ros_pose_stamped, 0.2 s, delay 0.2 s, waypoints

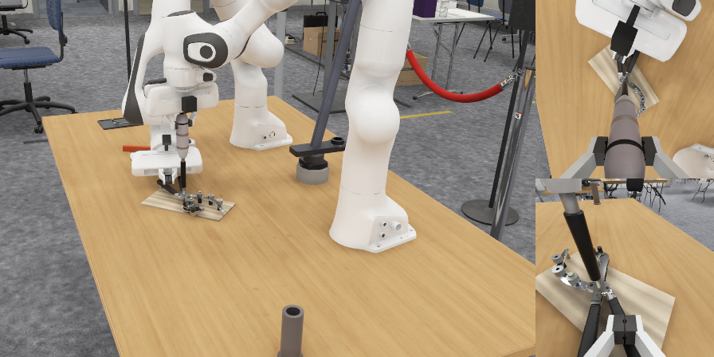R 445 -31 808, 20 91 -37, 98 -22 -1, 1. L 421 35 995, 0 -1 -100, -98 -18 0, 32. Camera 856 1509 1522, -39 -83 -41, -91 41 4
right_pose: {position: {x: 0.4453, y: -0.0310, z: 0.8082}, orientation: {x: -0.645, y: -0.516, z: -0.438, w: 0.354}}
right_gripper: {position: 0.0013}
left_pose: {position: {x: 0.4214, y: 0.0350, z: 0.9953}, orientation: {x: 0.768, y: -0.641, z: 0.004, w: 0.004}}
left_gripper: {position: 0.0324}

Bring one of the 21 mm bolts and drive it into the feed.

right_pose: {position: {x: 0.4451, y: -0.0310, z: 0.8085}, orientation: {x: -0.645, y: -0.516, z: -0.438, w: 0.354}}
right_gripper: {position: 0.0057}
left_pose: {position: {x: 0.4215, y: 0.0349, z: 0.9960}, orientation: {x: 0.771, y: -0.637, z: 0.002, w: 0.002}}
left_gripper: {position: 0.0000}
